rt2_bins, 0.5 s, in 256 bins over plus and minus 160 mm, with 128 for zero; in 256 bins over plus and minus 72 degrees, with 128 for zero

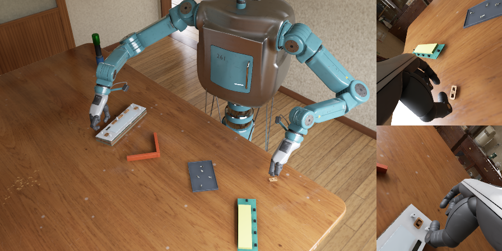R 611 -341 80, 0 0 -100, 99 11 0, 19, tips 17 23 106, 17 70 108, 6 43 74. L 440 358 45, 0 1 -100, -100 7 0, 10, tips 18 -29 106, 18 -65 108, 6 -43 74. Base. Camera 1385 584 1044, -64 -42 -64, -54 84 -1

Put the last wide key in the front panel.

0 128 128 128 128 128 128 205 128 128 128 128 128 128 128 128 128 129 126 125 128 128 66 227 128 128 128 128 128 128 128 128 128 128 128 128
